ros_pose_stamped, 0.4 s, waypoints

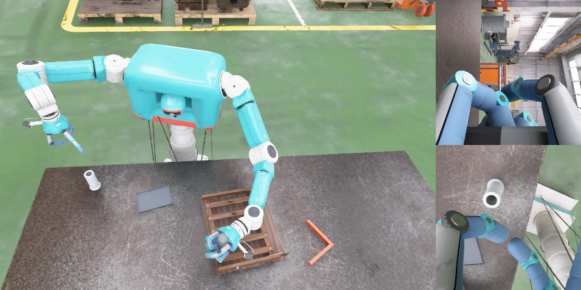R 440 -327 268, 1 1 -100, -93 37 -1, 6, tips 0 -10 111, 96 0 109, 0 9 111, -96 0 109. L 730 287 182, 78 -63 0, 45 55 70, 0, tips 0 0 114, 5 0 76, 0 -10 75, -8 0 75. Base. Camera 1047 340 1105, -65 -8 -76, -18 98 4
right_pose: {position: {x: 0.4397, y: -0.3268, z: 0.2684}, orientation: {x: -0.560, y: 0.829, z: 0.000, w: 0.005}}
right_gripper: {position: 0.0055}
right_thumb: {thumb_x: 0.0000, thumb_y: -0.0096, thumb_z: 0.1111}
right_index: {index_x: 0.0962, index_y: 0.0000, index_z: 0.1087}
right_middle: {middle_x: 0.0000, middle_y: 0.0093, middle_z: 0.1110}
right_ring: {ring_x: -0.0963, ring_y: 0.0000, ring_z: 0.1085}
left_pose: {position: {x: 0.7303, y: 0.2872, z: 0.1823}, orientation: {x: 0.473, y: 0.527, z: 0.035, w: 0.705}}
left_gripper: {position: 0.0000}
left_thumb: {thumb_x: 0.0000, thumb_y: -0.0004, thumb_z: 0.1136}
left_index: {index_x: 0.0052, index_y: 0.0000, index_z: 0.0755}
left_middle: {middle_x: 0.0000, middle_y: -0.0104, middle_z: 0.0751}
left_ring: {ring_x: -0.0083, ring_y: 0.0000, ring_z: 0.0753}
base: {forward: 0.0000, left: 0.0000, turn_left: 0.000}

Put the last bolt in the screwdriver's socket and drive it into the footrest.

right_pose: {position: {x: 0.4401, y: -0.3266, z: 0.2683}, orientation: {x: -0.560, y: 0.829, z: 0.001, w: 0.005}}
right_gripper: {position: 0.0057}
right_thumb: {thumb_x: 0.0000, thumb_y: -0.0089, thumb_z: 0.1112}
right_index: {index_x: 0.0956, index_y: 0.0000, index_z: 0.1088}
right_middle: {middle_x: 0.0000, middle_y: 0.0100, middle_z: 0.1113}
right_ring: {ring_x: -0.0963, ring_y: 0.0000, ring_z: 0.1086}
left_pose: {position: {x: 0.7298, y: 0.2877, z: 0.1768}, orientation: {x: 0.472, y: 0.525, z: 0.035, w: 0.707}}
left_gripper: {position: 0.0003}
left_thumb: {thumb_x: 0.0040, thumb_y: -0.0012, thumb_z: 0.1129}
left_index: {index_x: 0.0202, index_y: -0.0030, index_z: 0.0166}
left_middle: {middle_x: 0.0050, middle_y: -0.0224, middle_z: 0.0181}
left_ring: {ring_x: -0.0212, ring_y: -0.0050, ring_z: 0.0174}
base: {forward: -0.0001, left: 0.0001, turn_left: 0.000}
